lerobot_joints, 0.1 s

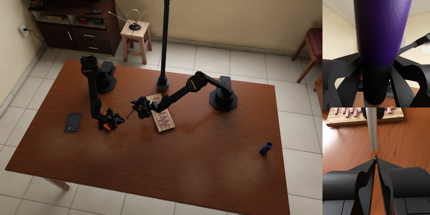R joints 20 25 93 47 76 64, 411 -191 88, -34 63 -70, 89 46 -1, 2. L joints 62 45 80 -1 -70 1, 373 -119 242, 38 -73 57, -89 -46 0, 29. Camera 1114 200 1395, -54 -10 -83, -18 98 -1
{"right_j1.pos": 19.7, "right_j2.pos": 25.4, "right_j3.pos": 93.2, "right_j4.pos": 47.0, "right_j5.pos": 75.9, "right_j6.pos": 64.0, "right_grip.pos": 3, "left_j1.pos": 61.8, "left_j2.pos": 45.1, "left_j3.pos": 79.9, "left_j4.pos": -0.6, "left_j5.pos": -70.1, "left_j6.pos": 0.7, "left_grip.pos": 45}

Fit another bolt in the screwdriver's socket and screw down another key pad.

{"right_j1.pos": 19.7, "right_j2.pos": 25.4, "right_j3.pos": 93.1, "right_j4.pos": 47.0, "right_j5.pos": 75.9, "right_j6.pos": 64.1, "right_grip.pos": 0, "left_j1.pos": 61.8, "left_j2.pos": 45.1, "left_j3.pos": 79.9, "left_j4.pos": -0.7, "left_j5.pos": -70.0, "left_j6.pos": 0.7, "left_grip.pos": 29}
